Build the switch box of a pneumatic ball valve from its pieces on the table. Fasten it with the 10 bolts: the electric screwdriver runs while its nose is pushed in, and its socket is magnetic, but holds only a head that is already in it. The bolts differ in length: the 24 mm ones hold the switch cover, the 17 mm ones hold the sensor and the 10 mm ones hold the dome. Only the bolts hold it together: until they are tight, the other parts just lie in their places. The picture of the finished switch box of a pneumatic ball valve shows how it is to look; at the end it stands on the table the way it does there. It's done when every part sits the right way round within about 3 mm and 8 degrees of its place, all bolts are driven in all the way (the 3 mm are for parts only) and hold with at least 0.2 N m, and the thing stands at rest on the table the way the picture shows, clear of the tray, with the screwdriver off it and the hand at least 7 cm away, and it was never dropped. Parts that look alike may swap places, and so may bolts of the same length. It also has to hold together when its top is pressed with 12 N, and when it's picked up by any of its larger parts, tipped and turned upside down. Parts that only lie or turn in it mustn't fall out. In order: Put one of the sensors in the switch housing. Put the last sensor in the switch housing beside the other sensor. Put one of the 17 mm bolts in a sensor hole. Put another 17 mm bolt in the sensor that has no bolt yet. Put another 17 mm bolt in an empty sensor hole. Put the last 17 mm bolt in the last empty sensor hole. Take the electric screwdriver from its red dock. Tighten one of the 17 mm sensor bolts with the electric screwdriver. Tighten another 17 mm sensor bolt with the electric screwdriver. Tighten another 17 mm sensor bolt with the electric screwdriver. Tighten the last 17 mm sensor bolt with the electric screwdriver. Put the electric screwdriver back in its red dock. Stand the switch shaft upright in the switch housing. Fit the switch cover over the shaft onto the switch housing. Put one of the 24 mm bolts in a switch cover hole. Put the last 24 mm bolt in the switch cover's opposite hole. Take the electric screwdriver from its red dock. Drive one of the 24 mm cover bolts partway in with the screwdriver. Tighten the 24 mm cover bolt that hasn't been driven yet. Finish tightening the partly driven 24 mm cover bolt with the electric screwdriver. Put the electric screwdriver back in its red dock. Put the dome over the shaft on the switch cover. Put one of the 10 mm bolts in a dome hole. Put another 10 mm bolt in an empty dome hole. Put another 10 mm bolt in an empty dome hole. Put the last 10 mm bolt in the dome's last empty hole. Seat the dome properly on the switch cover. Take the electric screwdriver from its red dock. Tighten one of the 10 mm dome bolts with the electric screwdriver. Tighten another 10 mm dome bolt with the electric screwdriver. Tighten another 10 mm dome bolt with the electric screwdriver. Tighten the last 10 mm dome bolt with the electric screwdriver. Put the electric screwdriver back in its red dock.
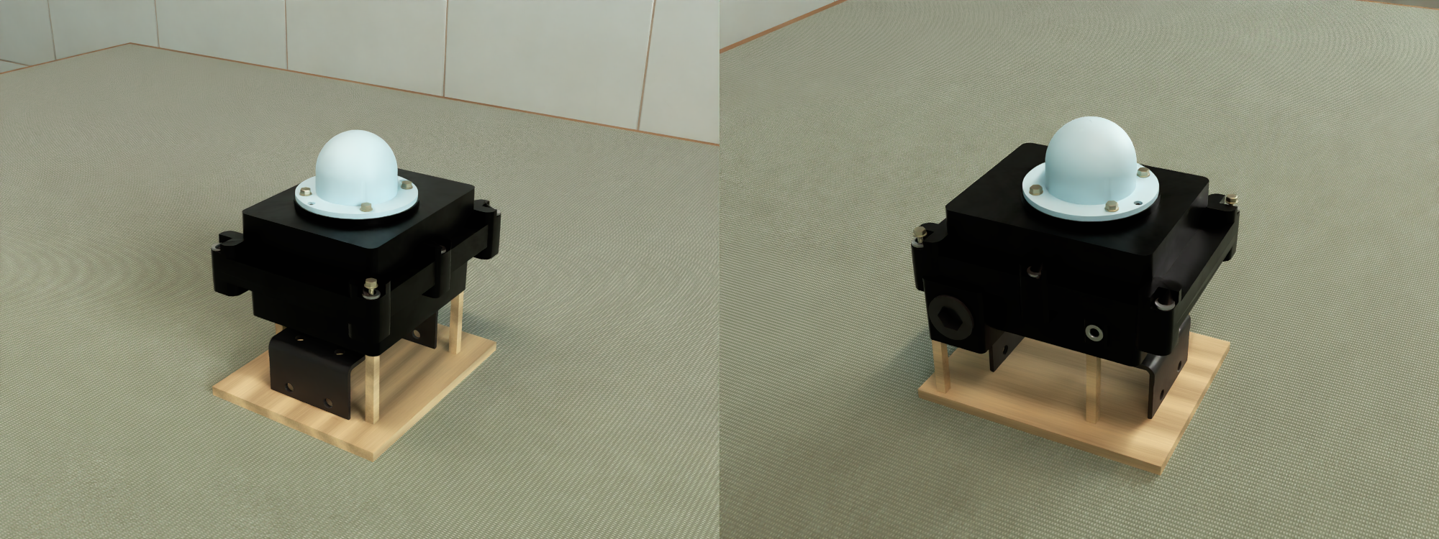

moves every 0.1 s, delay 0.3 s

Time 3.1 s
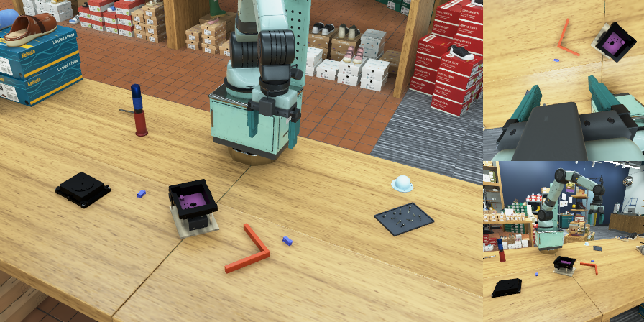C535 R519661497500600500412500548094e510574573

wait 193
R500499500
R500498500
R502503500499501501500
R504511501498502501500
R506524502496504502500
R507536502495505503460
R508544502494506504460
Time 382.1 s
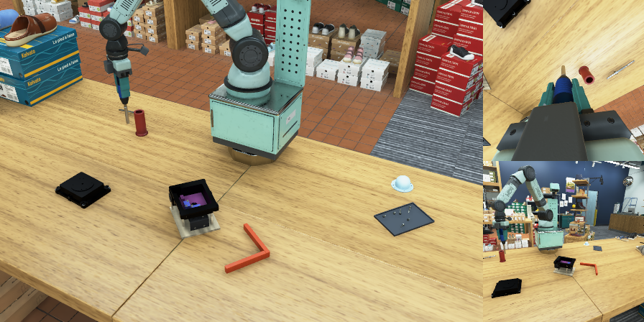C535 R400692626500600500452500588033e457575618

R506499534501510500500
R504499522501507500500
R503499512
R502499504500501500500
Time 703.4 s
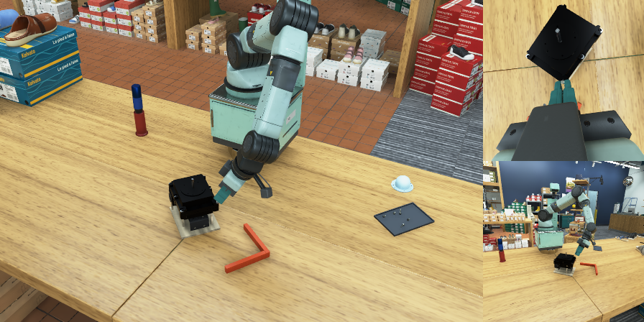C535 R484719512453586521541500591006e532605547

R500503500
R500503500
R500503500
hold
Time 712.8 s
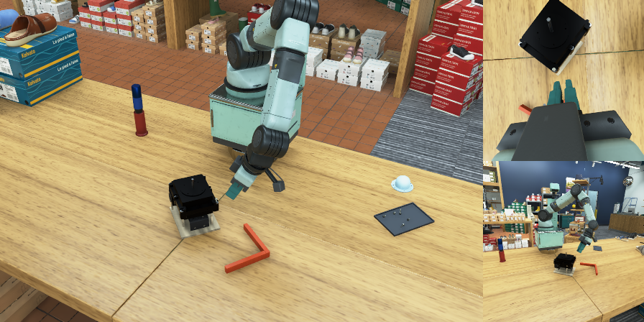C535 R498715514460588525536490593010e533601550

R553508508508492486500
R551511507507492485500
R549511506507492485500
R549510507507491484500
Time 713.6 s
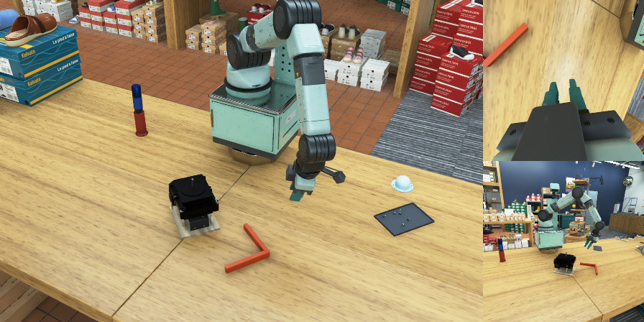C535 R540721520487592538505462592024e534604548

R541508505504491484500
R539507504504490484500
R539506504503490484500
R538506505503491484500
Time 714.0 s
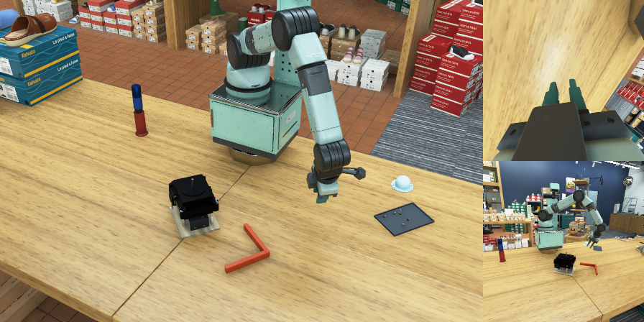C535 R560725522505589545480457588024e533611544

R537506505503491484500
R536507504503491484500
R535507504502491484500
R534508505502491483500
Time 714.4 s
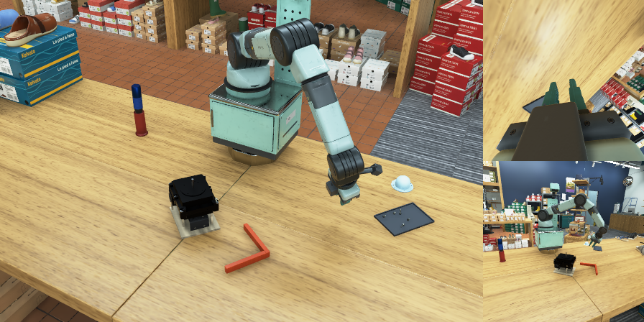C535 R575727524517585550460460582024e533616541

R533509506502491483500
R533510506502491483500
R532510505501491484500
R533512505501491484500
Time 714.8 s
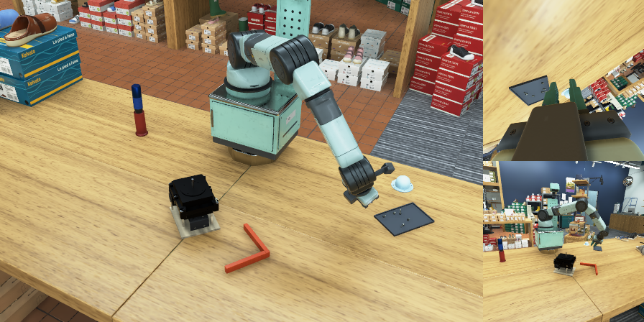C535 R592731526530577557438471573024e533630536

R534512505501492483500
R532512504501492484500
R527510504502493486500
R521508504502495489500
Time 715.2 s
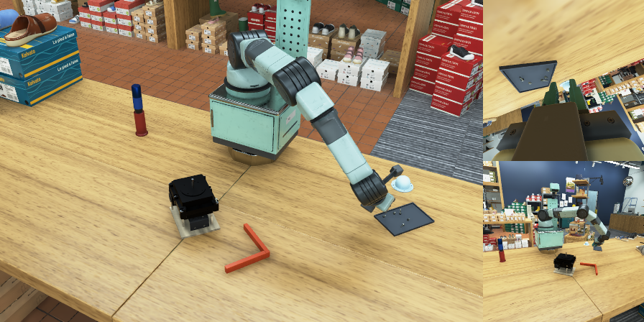C535 R606736528540567563423486563024e536644534

R514506502501497492500
R508503501501498495500
hold
R501501501500500500500
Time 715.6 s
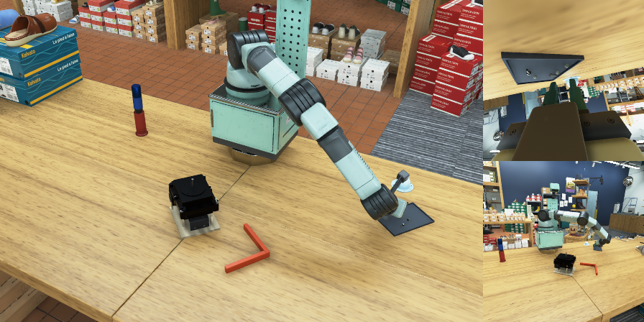C535 R615739530545558568417499556024e540658536

hold
R500500500
hold
hold
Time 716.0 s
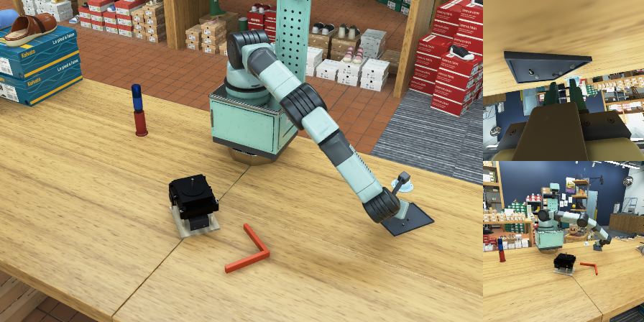C535 R616740530545557568417500555024e541659536

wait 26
R500500500500500500487
R500502500
R500504499500501500500
R500506499
R500506498499501499500
R500506499
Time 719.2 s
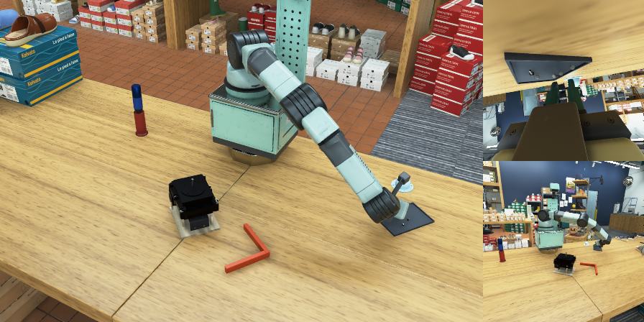C535 R616741530545557568417500556011e541660536

R500506500
R500505500
R500503500
R500501500
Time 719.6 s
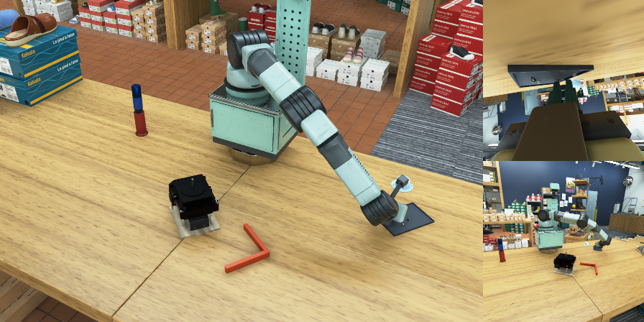C535 R616743529547557567417501556011e541662536

hold
hold
hold
hold
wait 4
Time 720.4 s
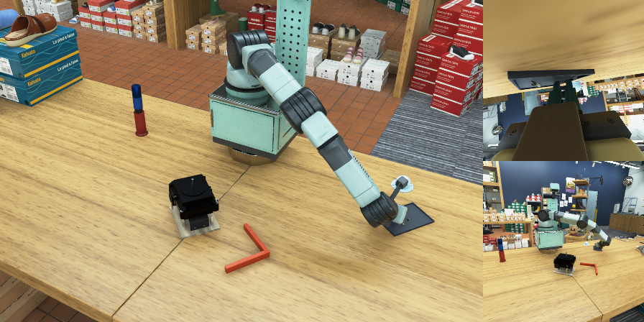C535 R616744529547558567417501556011e541663536

R500500501
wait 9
R500501500500500500489
hold
R500500501
hold
hold
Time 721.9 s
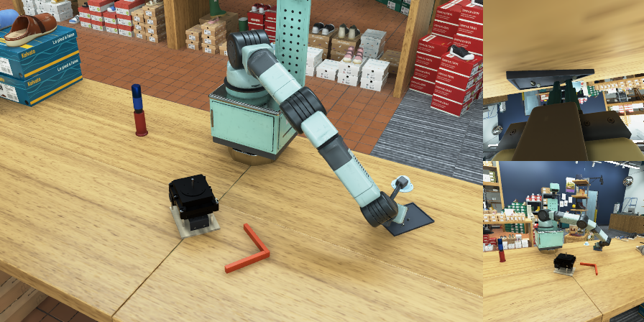C535 R616744530547558567417501556011e541663536

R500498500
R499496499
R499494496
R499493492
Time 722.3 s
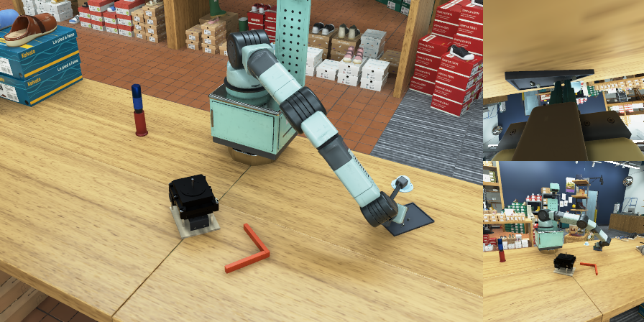C535 R616744530547558567417501556006e541662536

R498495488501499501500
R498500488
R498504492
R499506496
